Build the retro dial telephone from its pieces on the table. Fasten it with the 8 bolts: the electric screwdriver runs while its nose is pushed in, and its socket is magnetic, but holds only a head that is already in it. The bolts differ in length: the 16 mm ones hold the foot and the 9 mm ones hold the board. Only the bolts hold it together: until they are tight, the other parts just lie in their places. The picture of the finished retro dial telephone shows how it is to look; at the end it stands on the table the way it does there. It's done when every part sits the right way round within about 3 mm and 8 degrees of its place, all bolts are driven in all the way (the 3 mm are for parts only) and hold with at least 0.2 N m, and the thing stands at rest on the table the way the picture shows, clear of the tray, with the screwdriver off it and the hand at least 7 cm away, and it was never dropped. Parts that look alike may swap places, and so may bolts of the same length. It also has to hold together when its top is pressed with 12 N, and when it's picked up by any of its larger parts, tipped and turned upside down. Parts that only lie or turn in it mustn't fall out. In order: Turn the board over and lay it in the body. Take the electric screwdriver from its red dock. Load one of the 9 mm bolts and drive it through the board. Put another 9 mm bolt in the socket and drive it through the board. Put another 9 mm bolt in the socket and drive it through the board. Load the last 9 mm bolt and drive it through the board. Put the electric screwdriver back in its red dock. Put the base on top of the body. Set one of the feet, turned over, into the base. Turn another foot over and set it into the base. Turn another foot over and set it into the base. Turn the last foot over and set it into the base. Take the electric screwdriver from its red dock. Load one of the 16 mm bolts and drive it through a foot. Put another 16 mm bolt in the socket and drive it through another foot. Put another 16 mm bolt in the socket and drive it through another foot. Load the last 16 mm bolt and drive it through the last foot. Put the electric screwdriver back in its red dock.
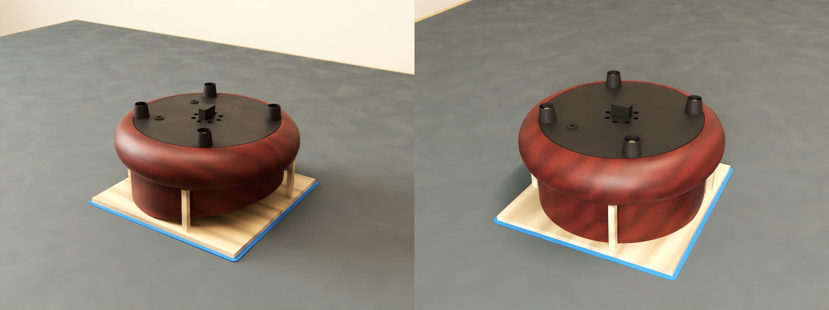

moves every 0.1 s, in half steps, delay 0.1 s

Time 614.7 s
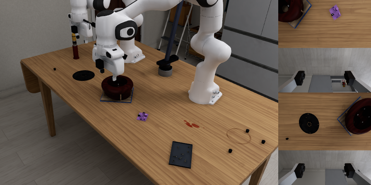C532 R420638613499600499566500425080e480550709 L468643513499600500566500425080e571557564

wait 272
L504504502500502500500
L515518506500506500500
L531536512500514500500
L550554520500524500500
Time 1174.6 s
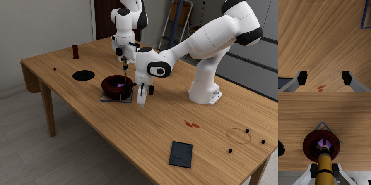C532 R485661591502600502566500425029e483552694 L511689529500600499514501599070e612577520

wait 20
R500508500
hold
hold
R501506502
hold
hold
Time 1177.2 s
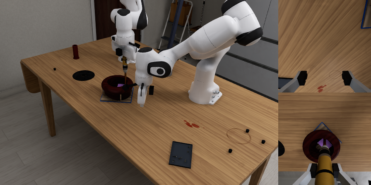C532 R485662591502600502566500425029e482552694 L511689529500600499514501599070e612577520

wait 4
R500504500
R500500500
R500498500
hold
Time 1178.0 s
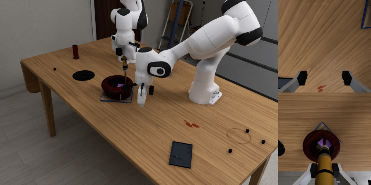C532 R485661591502600502566500425029e483552694 L511689529500600499514501599070e612577520

hold
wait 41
R500502500
hold
R503502500
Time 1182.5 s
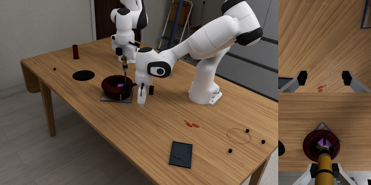C532 R485661591502600501566500425029e483552694 L511689529500600499514501599070e612577520

hold
R504500502
hold
R502502503
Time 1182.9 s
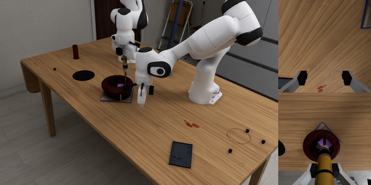C532 R485661591501600501566500425029e483552694 L511689529500600499514501599070e612577520

R498502501
hold
R499502498
hold
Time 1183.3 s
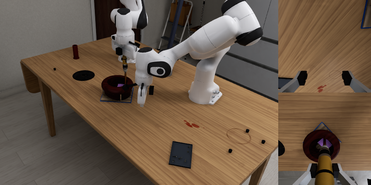C532 R485661591502600501566499425029e483552695 L511689529500600499514501599070e612577520

R500502497
R502502499
R503502500
R504502502
